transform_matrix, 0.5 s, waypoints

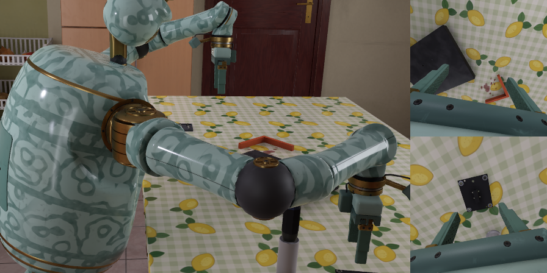R 511 -444 80, 0 0 -100, -47 -88 0, 75. L 541 292 232, -3 -8 -100, 33 94 -9, 110. Base. Camera -173 -1228 617, 39 87 -31, 92 -39 4
right matrix: 0.883 -0.469 -0.001 0.511 -0.469 -0.883 -0.001 -0.444 0.000 0.001 -1.000 0.080; gripper: 0.075
left matrix: -0.944 0.328 -0.031 0.541 0.330 0.940 -0.084 0.292 0.002 -0.090 -0.996 0.232; gripper: 0.110
base: 0.000 0.000 0.000

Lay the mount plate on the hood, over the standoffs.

right matrix: 0.883 -0.469 -0.001 0.512 -0.469 -0.883 -0.001 -0.444 0.000 0.001 -1.000 0.080
left matrix: -0.916 0.401 -0.001 0.569 0.401 0.916 0.000 0.380 0.001 -0.001 -1.000 0.233
